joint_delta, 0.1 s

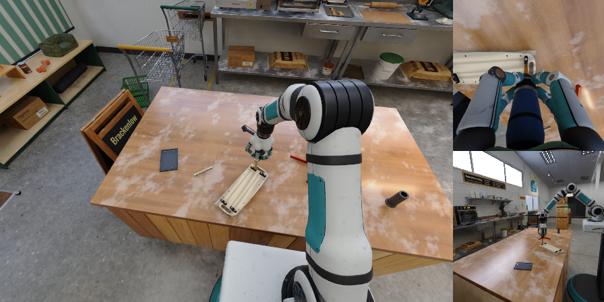R joints -14 39 99 -1 40 100, 607 129 148, 4 0 -100, 8 -100 1, 27, tips 0 -27 146, 20 -8 146, 10 14 145, -13 15 146, -24 -8 146. Torso joints 720. Base. Camera 17 199 900, 61 9 -78, 15 -99 0

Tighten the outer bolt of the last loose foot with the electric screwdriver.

R500503501500496500485t501531480i460511466m479471472r522466468l543510466 B500500500
